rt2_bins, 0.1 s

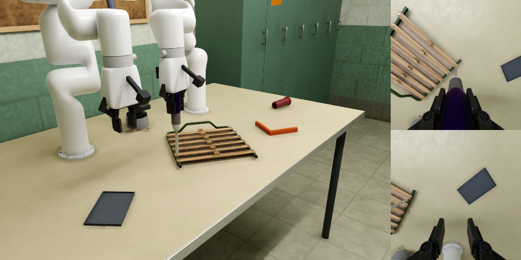R 429 -351 220, 0 0 -100, 0 -100 0, 40. L 416 -149 215, 3 0 -100, 17 -98 1, 36. Camera 1127 -812 512, -64 68 -37, 73 68 -2

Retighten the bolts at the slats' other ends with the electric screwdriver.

0 128 128 128 128 128 128 140 128 128 128 128 128 128 255
